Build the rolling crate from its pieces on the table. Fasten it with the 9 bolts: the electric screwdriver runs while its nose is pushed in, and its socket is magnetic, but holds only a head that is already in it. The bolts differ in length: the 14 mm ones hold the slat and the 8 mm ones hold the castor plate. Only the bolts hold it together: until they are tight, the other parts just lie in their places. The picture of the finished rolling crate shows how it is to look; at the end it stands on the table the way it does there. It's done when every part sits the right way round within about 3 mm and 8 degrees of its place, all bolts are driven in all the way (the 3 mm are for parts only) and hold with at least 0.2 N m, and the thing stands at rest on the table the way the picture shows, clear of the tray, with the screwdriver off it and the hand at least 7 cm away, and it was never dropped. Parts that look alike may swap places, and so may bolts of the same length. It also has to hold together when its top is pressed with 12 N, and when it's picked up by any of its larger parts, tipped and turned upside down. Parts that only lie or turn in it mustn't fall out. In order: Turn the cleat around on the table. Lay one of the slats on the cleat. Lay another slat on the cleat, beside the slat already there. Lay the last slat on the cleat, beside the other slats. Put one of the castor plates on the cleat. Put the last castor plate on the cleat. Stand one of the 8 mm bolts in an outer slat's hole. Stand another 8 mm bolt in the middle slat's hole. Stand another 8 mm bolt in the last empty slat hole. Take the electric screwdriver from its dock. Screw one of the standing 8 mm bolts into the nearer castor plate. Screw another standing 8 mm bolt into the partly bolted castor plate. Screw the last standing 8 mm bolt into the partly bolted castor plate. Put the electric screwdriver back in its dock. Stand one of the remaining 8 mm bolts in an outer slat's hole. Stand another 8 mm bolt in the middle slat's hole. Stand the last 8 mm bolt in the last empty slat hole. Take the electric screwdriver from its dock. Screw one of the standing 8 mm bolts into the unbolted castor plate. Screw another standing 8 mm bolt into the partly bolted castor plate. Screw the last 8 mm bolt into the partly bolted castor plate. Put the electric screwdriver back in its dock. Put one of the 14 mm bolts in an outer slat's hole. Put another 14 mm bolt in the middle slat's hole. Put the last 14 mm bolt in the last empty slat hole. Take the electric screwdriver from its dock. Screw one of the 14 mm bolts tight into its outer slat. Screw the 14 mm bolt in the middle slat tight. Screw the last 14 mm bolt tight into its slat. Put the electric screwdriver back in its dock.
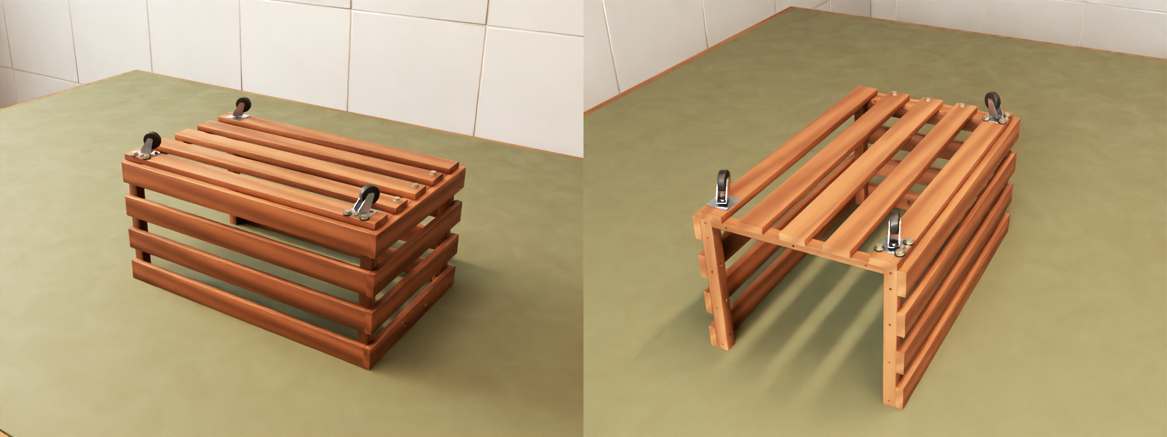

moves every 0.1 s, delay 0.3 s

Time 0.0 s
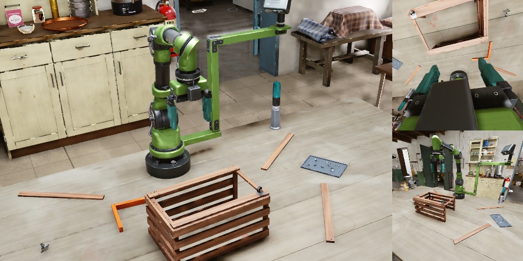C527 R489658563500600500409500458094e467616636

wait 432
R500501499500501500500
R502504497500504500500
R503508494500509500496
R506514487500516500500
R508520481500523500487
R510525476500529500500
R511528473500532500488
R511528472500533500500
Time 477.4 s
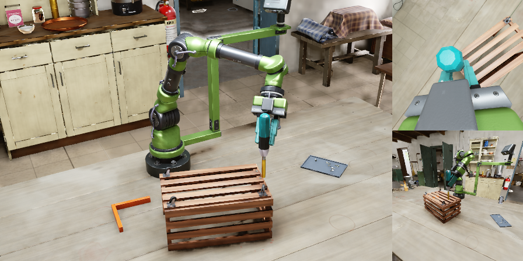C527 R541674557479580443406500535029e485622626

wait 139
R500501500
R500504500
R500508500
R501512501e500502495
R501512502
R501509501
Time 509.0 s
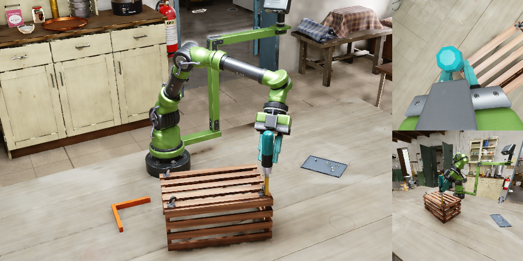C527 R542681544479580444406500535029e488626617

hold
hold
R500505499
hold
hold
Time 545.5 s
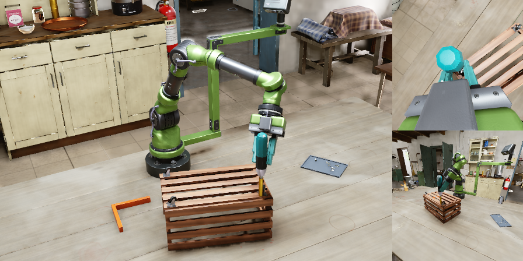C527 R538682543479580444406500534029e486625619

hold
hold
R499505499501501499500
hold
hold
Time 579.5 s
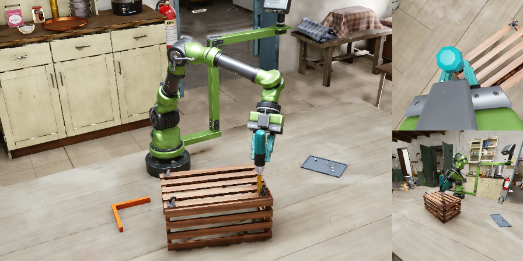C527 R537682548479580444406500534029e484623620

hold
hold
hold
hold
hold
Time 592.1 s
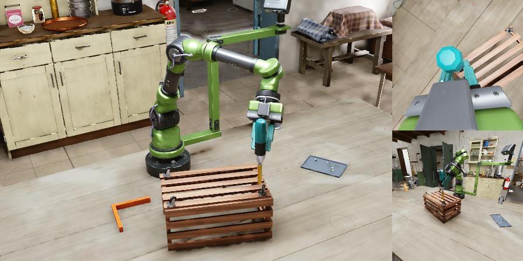C527 R538671548482580443405500530029e483622623

R529502537499472500500
R528504542499470500500
R526505545499470500500
R525506546499470500500
R525506545499470500500
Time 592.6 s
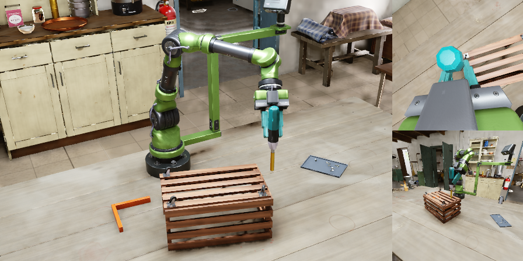C527 R551670564506579439401500490029e477618634

R525506544499470499500
R524505545500470499500
R523504546500470499500
R521504548499470499500
R518505549499470499500
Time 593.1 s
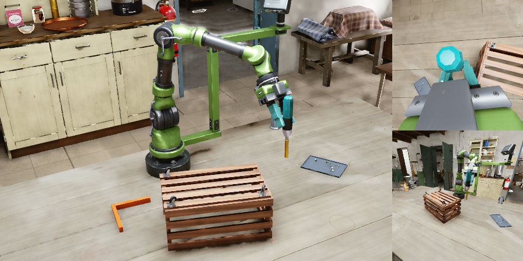C527 R564674588539578451422500437029e470615646

R516506550500470499500
R515505550500469499500
R514505550500469499500
R513505550500470499500
R512506551500470499500
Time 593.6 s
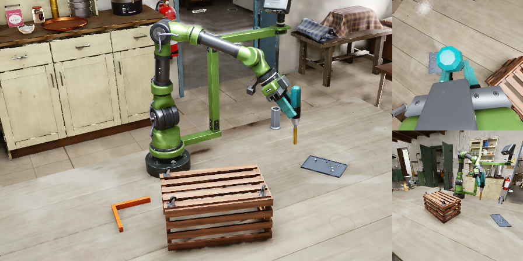C527 R574677615560577480469500405029e468615651

R512507553500469499500
R510507555501469499500
R507505555501469499500
R504504554501470499500
R503504552501470499500e520506478
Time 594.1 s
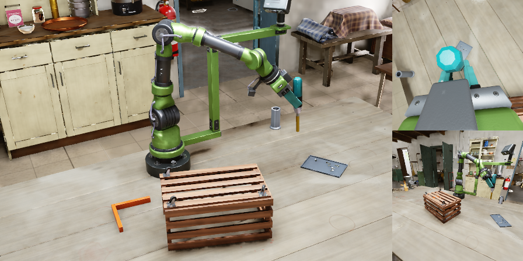C527 R581681644563576517526500403029e472615646

R502505552501469499500
R501506553501470499500
R500506555501470499500
R498505552501470499500
R497504551502470499500
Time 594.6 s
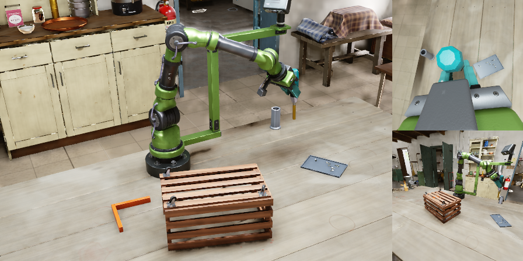C527 R582684673544575550575500433029e485619635

R496503551502470500500
R494504551501471500500
R492506550501472500500
R491509544501475500500
R492512536500480499500
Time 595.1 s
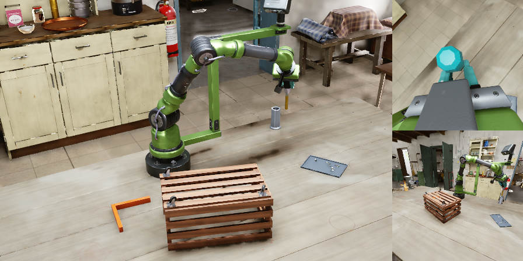C527 R581687701510573567599501484029e507631632

R494516526498487499500
R497521516496494499500
R499524509496498499500
R499526506496499499500
R499525504496500499500
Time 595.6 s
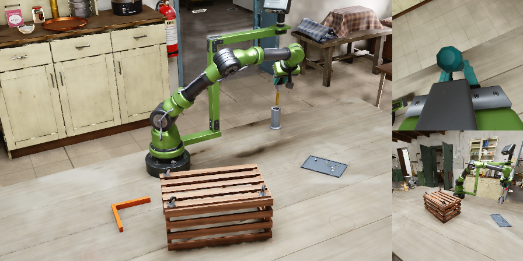C527 R576694721485575565598501521029e521641641

R498523503497500499500
R499518501498500500500
R499513500
R500508500
R500505500
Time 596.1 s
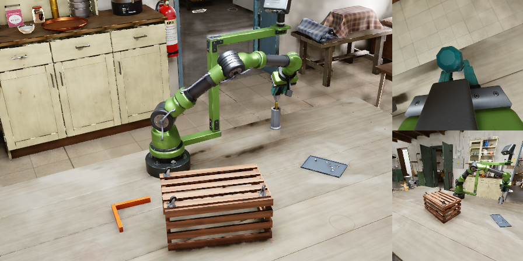C527 R576707724486579559597500523029e524644644

hold
R500500499
hold
hold
hold
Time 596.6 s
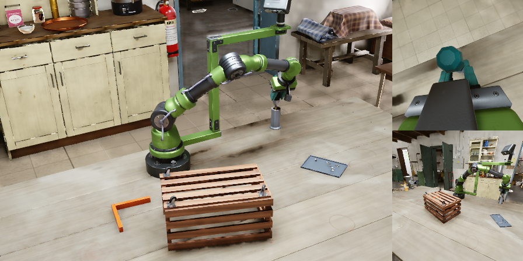C527 R576711724486580559597501522029e525645643

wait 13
R500500500
R500502501
R500505500
R501508500
R501509500
R500508501
R500507500
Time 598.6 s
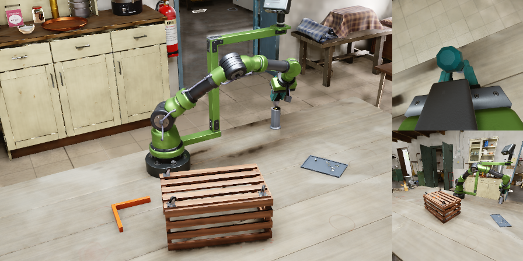C527 R576713724486580559597501523029e525646643

R500506500
R500505499
R500503500
hold
hold
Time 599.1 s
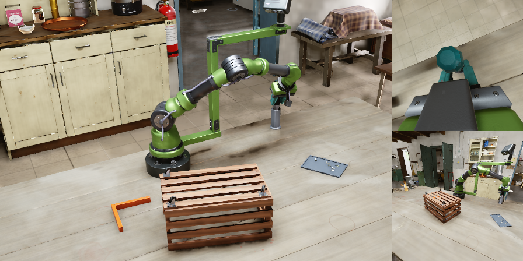C527 R576717724486580558597501523029e527648643

hold
hold
hold
hold
R501501501500500499521
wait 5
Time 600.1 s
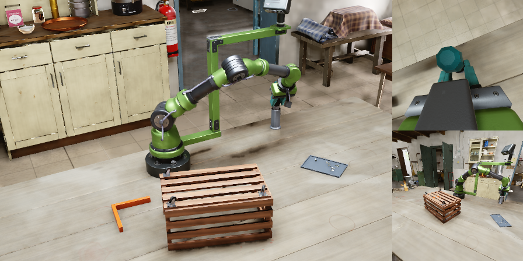C527 R576718724486580558597500523046e527648643

R500500500
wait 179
R500499498
R501497494
R502494488
R504490483
R505487479500501501500
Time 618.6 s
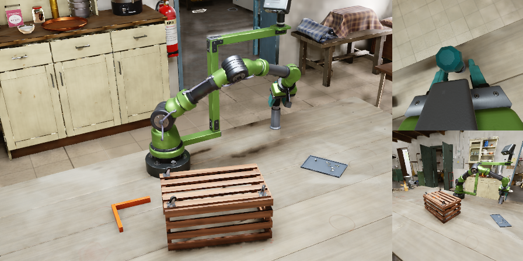C527 R576717723487580558597500523050e526647643

R506485475500503501500
R507488474499508500500
R508494476498515500500
R510500479497524500500
R511503481497531500500
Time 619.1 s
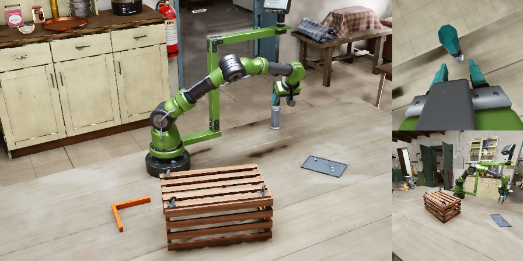C527 R579711711490580559599501517050e522643637

R511505482497535501500
R512507481496537501497
R512507481496537502507
R513507480497537502504
R512507480497537502500e488489526
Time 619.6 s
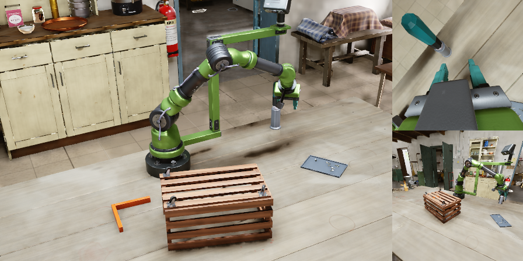C527 R585713700521584550592501460050e511632638

R510507481497537503490e492493524
R509507482498536503495e497497520
R508506482499535503500
R507506482499534504500
R507506481499536504497
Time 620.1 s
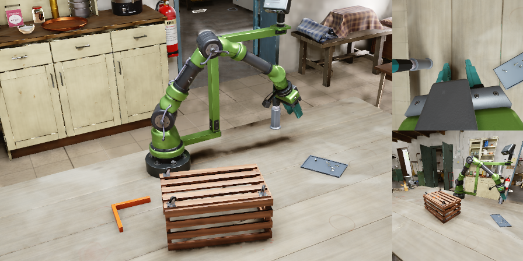C527 R591717690543588522546500411037e505627650

R507506480500537504493
R506506481501538503500
R506506480501538503490e519515496
R505506482501537504500e522519493
R504507482502537504497e523521491
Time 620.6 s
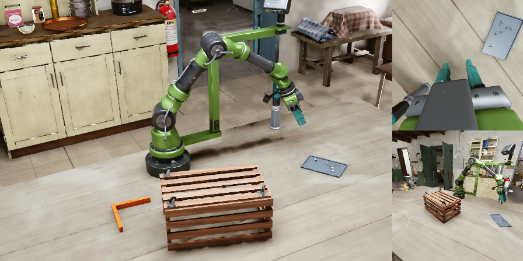C527 R595720679541591492480500402033e511631652

R503507482502537503500e523523489
R504507480502537502496e522525487
R504507481503537502500e522527487
R503507482503537502497e520527490
R502506483503537501500e516524494
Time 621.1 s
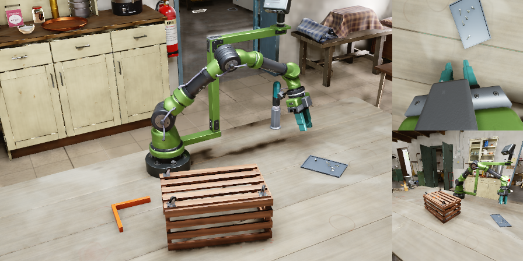C527 R598723669522593472421500439023e523643647

R502505485504537501497
R504506486504537500500
R505506486504537500496
R506506485504537499500
R507506485503536498497
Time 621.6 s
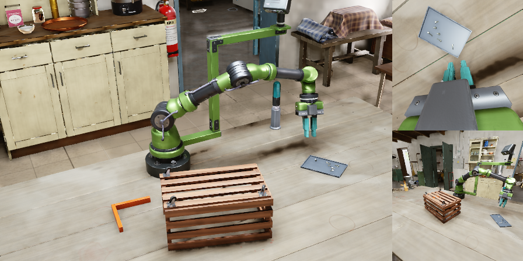C527 R599727660499596471400500505017e531655645

R506506486503536498500
R506506486503537498500
R506506486503537497500e506519492
R507507487502537497500
R508507486502537497500
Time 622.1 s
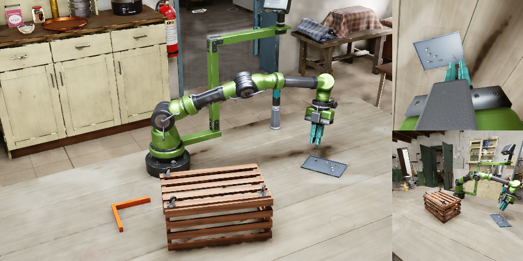C527 R603730653485597484427500569010e536666645

R509507486501536496500
R509506485501536496500
R508505486500535496500
R506505487500532496500
R505505489500526497500
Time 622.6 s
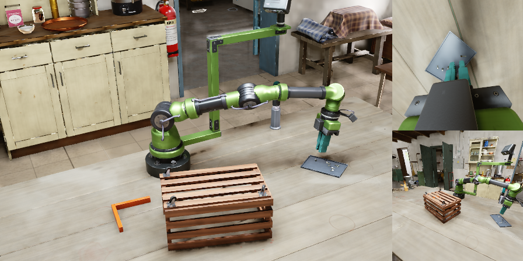C527 R607734645485599498488500599010e538674641

R504504492500518498500
R503502495499511499500
hold
R501500500500501500500
hold
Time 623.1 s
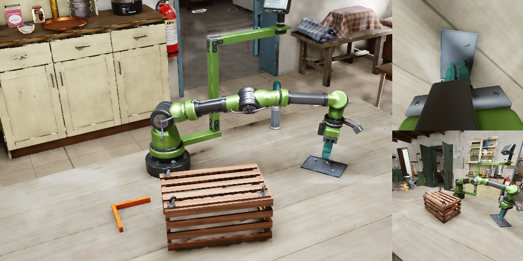C527 R610736640489599503531500595010e538675637

hold
hold
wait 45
R500502500
R500506501
R500511501
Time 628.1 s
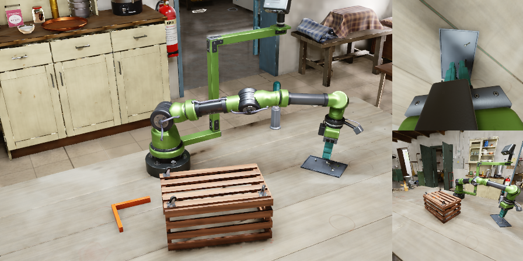C527 R610736640490599503532500595010e538675637

R500517501
R501519501
R500517501
R500512500
R501507500
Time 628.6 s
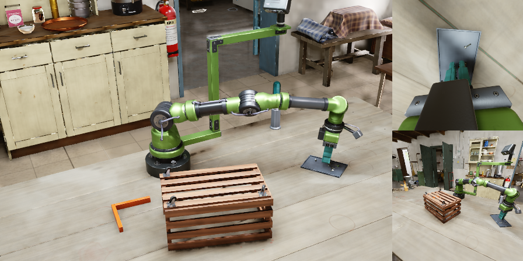C527 R610743640489599503532500595010e539678637

R501504500
R500504500500500500503
R500504500500500500503
R500504500500500500503
R500504500500500500503
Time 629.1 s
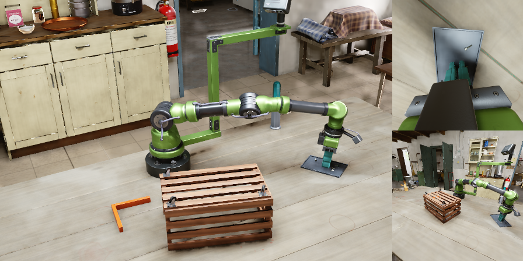C527 R610745640490599503532500595010e539679637

R499504500500500500497
R499504499500499500487
hold
R499504501500500501500
hold
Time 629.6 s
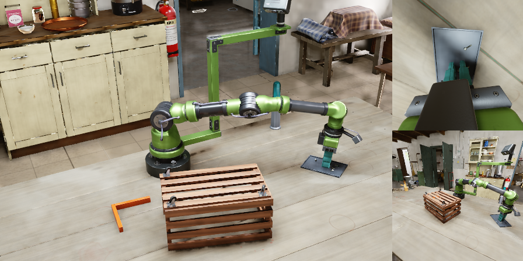C527 R610746640490599503532500595008e539679636

hold
hold
hold
hold
hold
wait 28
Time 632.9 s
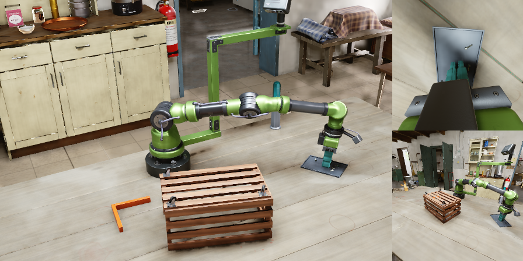C527 R610745640490599503532500595006e539679636

hold
R499502501
R499500501
R500497501
R500493500
R499490499500499500500
R496488496500498500500e496490491
R491487491500495500500
R485485485500492500500
R479483476500488500500
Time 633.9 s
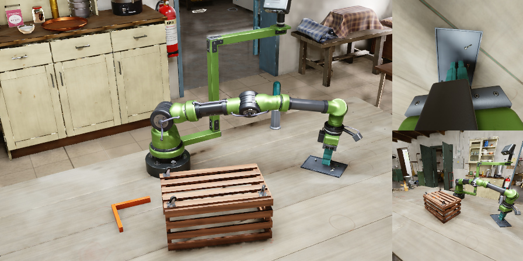C527 R609742640490599503530500595006e538677635

R475481469500484500500
R474480465500482501500
R473480464500482501500
R472480464500482501500
R472480464500481501500e473479478
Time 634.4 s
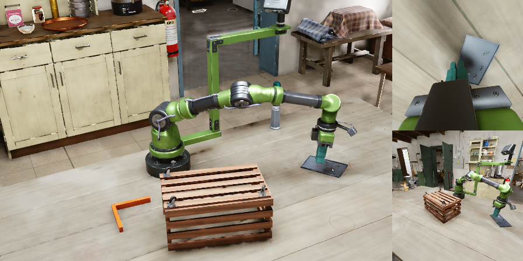C527 R598732626490599500506500600006e528660621

R471480462500481503500
R469481461499482506500
R468481461496483512500
R468480460493485518500
R466480461490489523500
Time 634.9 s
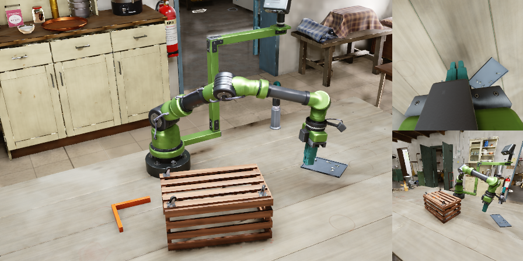C527 R583721605486599496471500596006e515649611

R464480462488492526500
R465478463487496527500
R467477464486499527500
R468476462485500527500
R467477460485500527500
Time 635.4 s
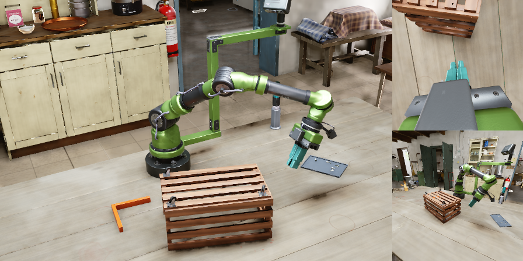C527 R564710584450583474453500589006e519648617

R467478462486500527500
R469480465486500526500
R475488471488500522500
R481496477491500517500e505513495
R488504486494500511500
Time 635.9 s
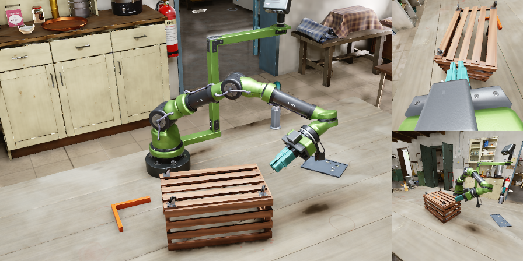C527 R547699563419541458454500589006e526656622

R493510493496500506500
R498510497
R500507499
R501503500
R500501500
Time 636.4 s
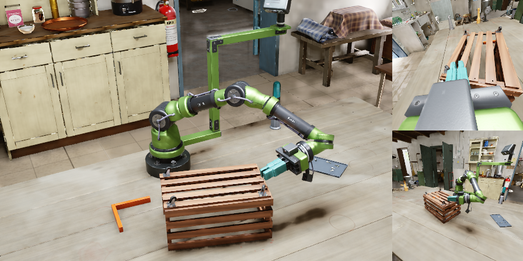C527 R540701556413520455454501589006e528661620

hold
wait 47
R500501500
R500502500
R500503500
R500505499
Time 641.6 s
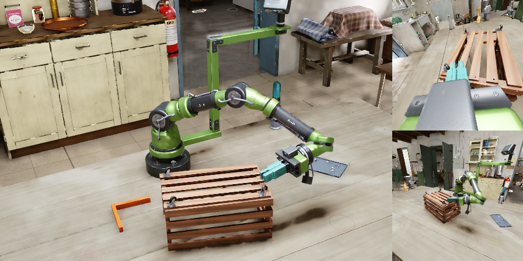C527 R540701556413521455454501589006e528661620

R500505499
R500505500
R500504500
R500503499
R500502499
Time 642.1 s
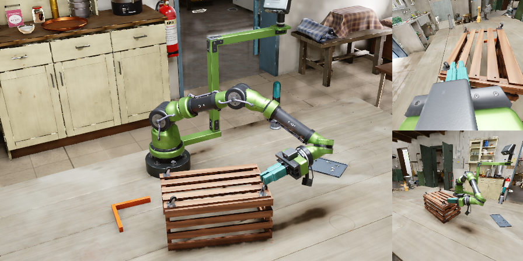C527 R541704556413521455454501589006e528663619

R500503500
hold
hold
hold
hold
hold
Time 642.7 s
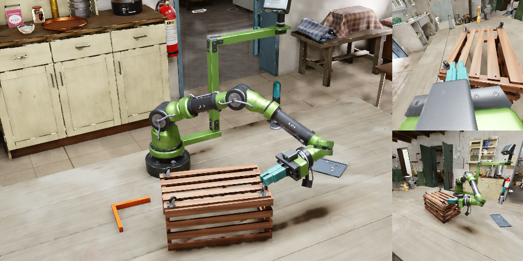C527 R541704556413520455454501589006e529663619

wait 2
R500502500
R500500500
R499499500
R499498500
R499499500
R499502501
R500503501
R500503500
hold
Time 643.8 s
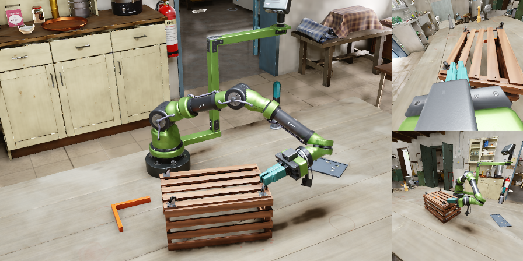C527 R540704556413521455454501589006e528662619

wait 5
R500500500500500500515
R500500500500500500506
hold
hold
hold
hold
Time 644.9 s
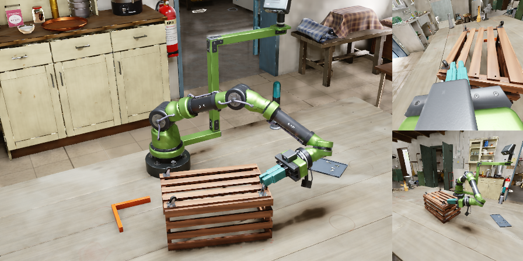C527 R540705556413521455454501589006e528663619

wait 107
R500498500
R499496499
R499492499
R499488499
R499485500
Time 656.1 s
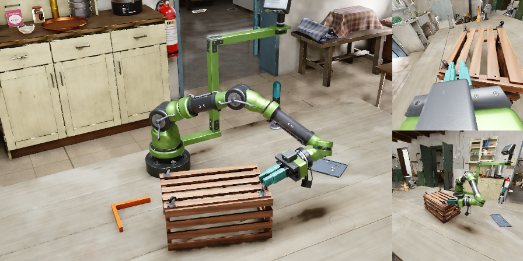C527 R540704556413521455454501589012e528662619

R500486502501500499500
R506491507503500495500
R512497514505500491500
R520503522507500487500
R526509528508500484500
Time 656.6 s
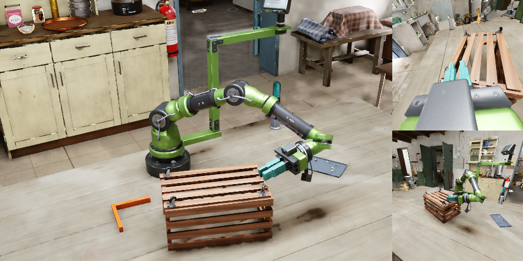C527 R540698556414523455454501589012e527658621

R529514532509501481500
R531517534510502480500e498498498
R532520535509505480500
R533522536509507480503
R534522537509509480500
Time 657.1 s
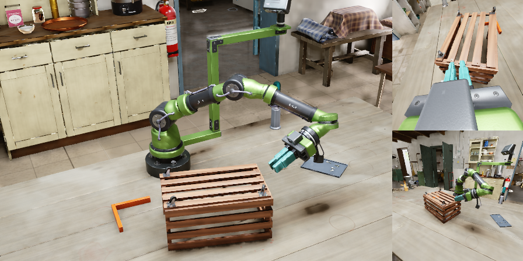C527 R553702571424553461455501589012e526655622

R534521537508511480500
R534521537507512479500
R534521537506511479503
R535519537505511478495e492497488
R536518537504512478500
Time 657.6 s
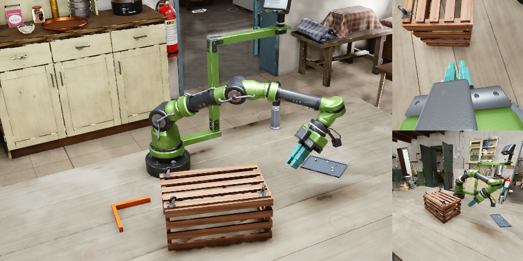C527 R571713591445582482469500595015e527659621

R537517536503512479500
R537518534502512480504
R536520532501511484500
R534521532501511489500
R533521534500511494500
